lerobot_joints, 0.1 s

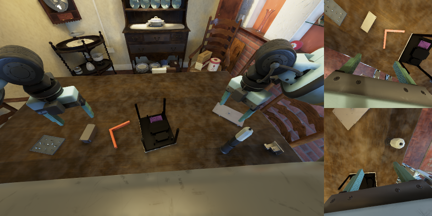R joints 100 64 -72 121 -87 101 125, 401 -298 292, -1 0 -100, -93 -38 1, 85. L joints 122 65 -97 121 98 -91 -107, 401 305 291, 0 0 -100, 29 -96 0, 92. Torso joints 472. Base. Camera 149 -1 627, 64 -4 -77, -6 -100 0
{"right_j1.pos": 100.4, "right_j2.pos": 63.5, "right_j3.pos": -72.2, "right_j4.pos": 121.0, "right_j5.pos": -86.9, "right_j6.pos": 101.2, "right_j7.pos": 124.9, "right_grip.pos": 77, "left_j1.pos": 121.8, "left_j2.pos": 64.8, "left_j3.pos": -97.5, "left_j4.pos": 121.4, "left_j5.pos": 97.6, "left_j6.pos": -91.4, "left_j7.pos": -106.9, "left_grip.pos": 84, "t1.pos": 471.7, "forward.pos": 0.0, "left.pos": 0.0, "turn_left.pos": 0.0}

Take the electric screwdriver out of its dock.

{"right_j1.pos": 100.4, "right_j2.pos": 63.9, "right_j3.pos": -72.1, "right_j4.pos": 121.1, "right_j5.pos": -86.9, "right_j6.pos": 101.1, "right_j7.pos": 124.6, "right_grip.pos": 77, "left_j1.pos": 121.9, "left_j2.pos": 64.6, "left_j3.pos": -97.4, "left_j4.pos": 121.6, "left_j5.pos": 97.6, "left_j6.pos": -91.5, "left_j7.pos": -106.5, "left_grip.pos": 84, "t1.pos": 471.7, "forward.pos": -10.5, "left.pos": -18.8, "turn_left.pos": 0.1}
